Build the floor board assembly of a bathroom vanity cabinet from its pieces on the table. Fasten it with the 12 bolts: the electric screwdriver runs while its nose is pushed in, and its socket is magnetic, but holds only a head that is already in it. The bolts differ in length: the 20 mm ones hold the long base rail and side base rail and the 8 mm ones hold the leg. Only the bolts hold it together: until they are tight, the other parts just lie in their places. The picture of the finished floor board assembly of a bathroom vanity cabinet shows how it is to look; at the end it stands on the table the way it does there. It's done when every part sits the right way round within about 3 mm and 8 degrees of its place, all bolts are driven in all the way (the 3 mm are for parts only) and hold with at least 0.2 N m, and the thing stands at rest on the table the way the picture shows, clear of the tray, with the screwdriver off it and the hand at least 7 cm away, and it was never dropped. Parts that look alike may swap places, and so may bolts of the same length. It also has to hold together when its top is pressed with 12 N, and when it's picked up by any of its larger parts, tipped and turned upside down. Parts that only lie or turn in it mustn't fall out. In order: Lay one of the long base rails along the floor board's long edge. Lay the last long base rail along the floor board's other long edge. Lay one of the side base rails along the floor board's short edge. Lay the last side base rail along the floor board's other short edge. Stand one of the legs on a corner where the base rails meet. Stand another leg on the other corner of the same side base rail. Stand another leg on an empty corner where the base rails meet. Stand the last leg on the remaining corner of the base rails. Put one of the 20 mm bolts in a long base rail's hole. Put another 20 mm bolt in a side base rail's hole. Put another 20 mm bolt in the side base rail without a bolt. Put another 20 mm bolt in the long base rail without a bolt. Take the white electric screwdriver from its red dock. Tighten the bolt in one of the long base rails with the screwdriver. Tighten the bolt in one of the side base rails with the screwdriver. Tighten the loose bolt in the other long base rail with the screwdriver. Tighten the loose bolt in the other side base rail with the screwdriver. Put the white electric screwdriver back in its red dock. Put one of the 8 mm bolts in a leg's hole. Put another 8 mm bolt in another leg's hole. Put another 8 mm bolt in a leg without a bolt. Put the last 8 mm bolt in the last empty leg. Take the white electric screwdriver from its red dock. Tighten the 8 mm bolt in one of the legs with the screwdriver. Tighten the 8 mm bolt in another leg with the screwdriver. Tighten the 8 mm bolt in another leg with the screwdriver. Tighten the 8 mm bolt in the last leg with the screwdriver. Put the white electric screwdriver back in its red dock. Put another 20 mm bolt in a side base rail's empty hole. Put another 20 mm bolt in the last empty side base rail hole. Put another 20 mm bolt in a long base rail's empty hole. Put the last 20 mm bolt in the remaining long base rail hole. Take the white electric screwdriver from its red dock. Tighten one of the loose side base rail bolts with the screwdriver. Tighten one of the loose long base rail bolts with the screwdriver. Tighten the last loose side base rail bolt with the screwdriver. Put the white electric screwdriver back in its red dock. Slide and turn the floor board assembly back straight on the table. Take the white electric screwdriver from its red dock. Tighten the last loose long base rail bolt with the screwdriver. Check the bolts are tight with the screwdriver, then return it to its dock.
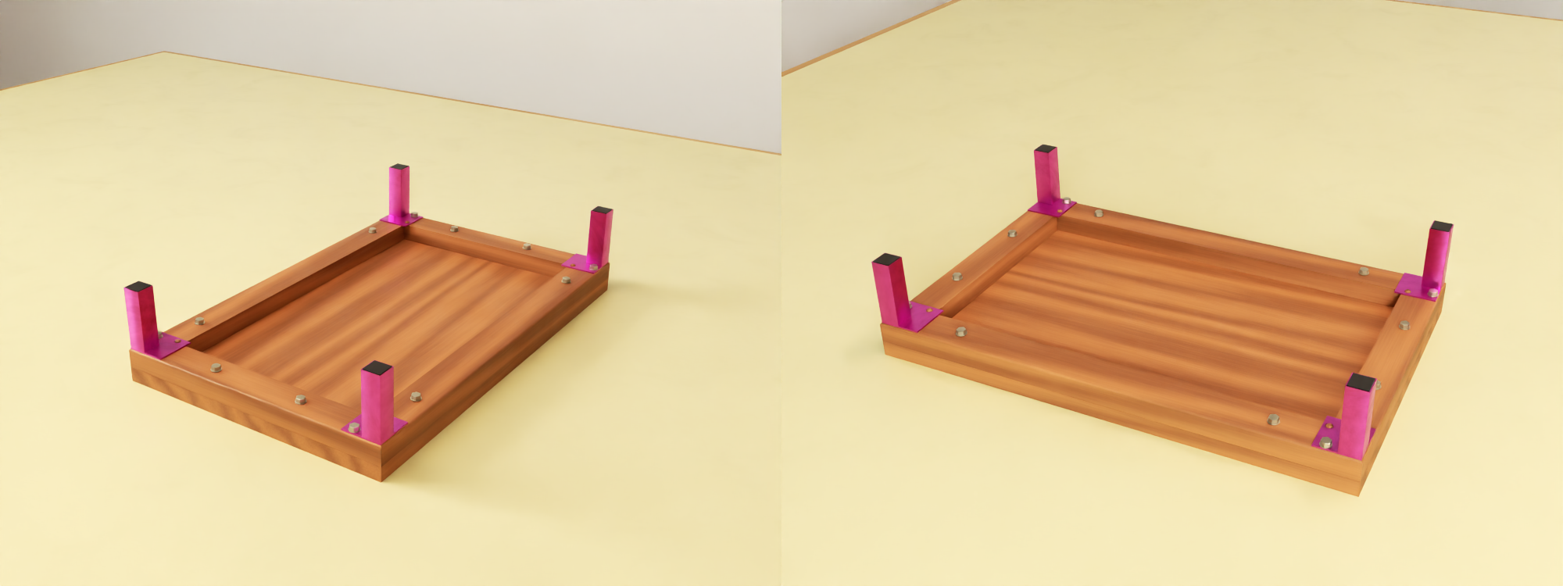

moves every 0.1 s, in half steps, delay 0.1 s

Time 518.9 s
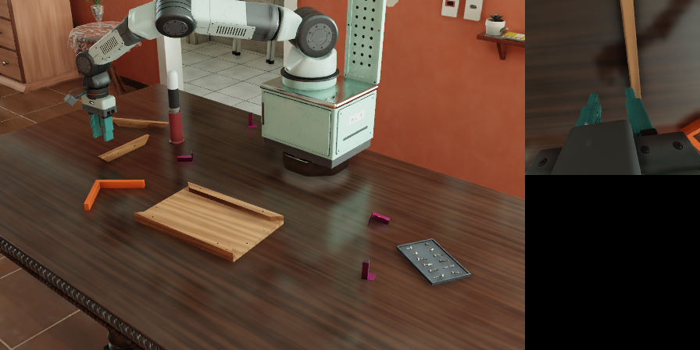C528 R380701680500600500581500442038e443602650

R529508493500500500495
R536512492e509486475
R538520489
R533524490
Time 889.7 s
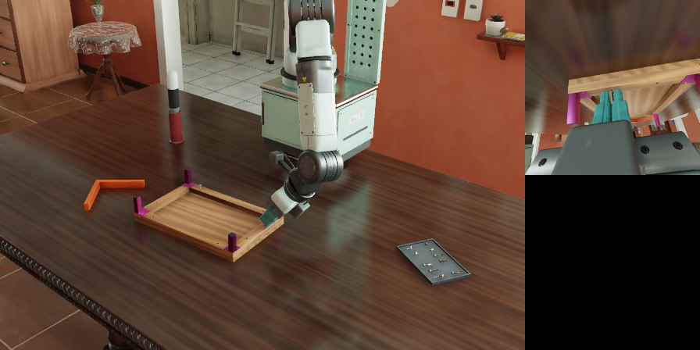C528 R500704566452579537441502419006e524587585

hold
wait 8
R500502500
hold
hold
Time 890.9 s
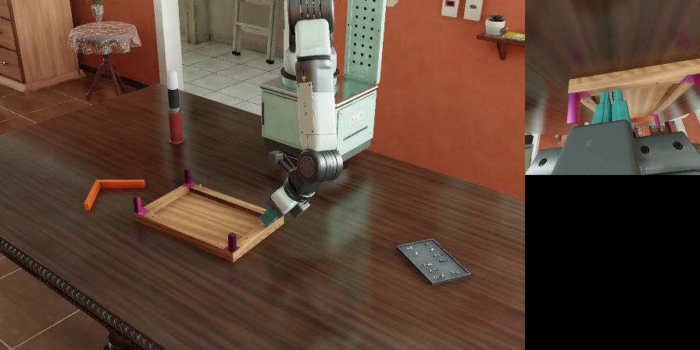C528 R500704566452580537441502419006e524587585

hold
hold
R500502500
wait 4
R500502500
hold
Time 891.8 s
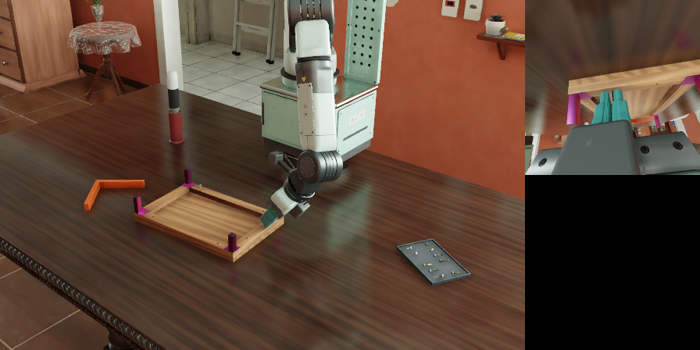C528 R500705566452580537441502419006e524587584

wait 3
R500502500
hold
R500502500
R500502500
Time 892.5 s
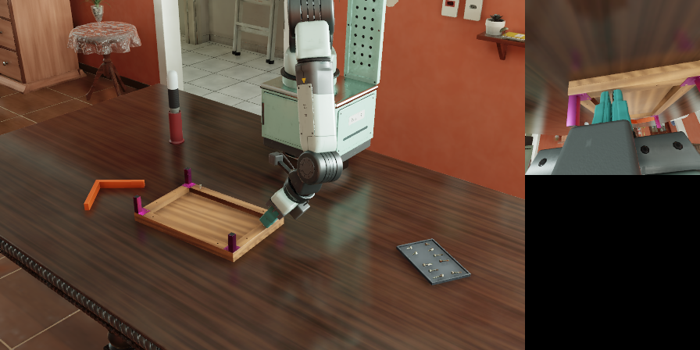C528 R500705566452579537441502419006e524587584

hold
R500502500
R500502500
R500502500
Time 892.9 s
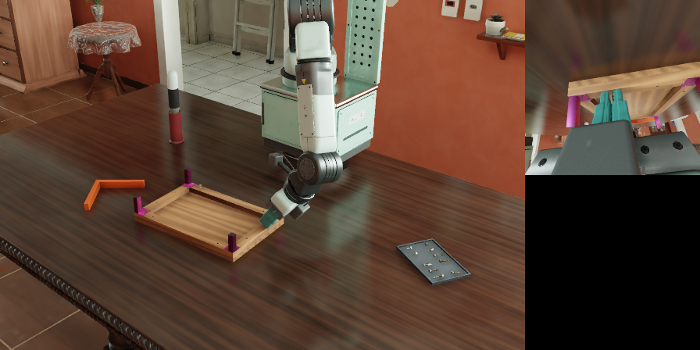C528 R500706566452579537441502419006e524588584

R500502500
hold
hold
hold
Re514496500
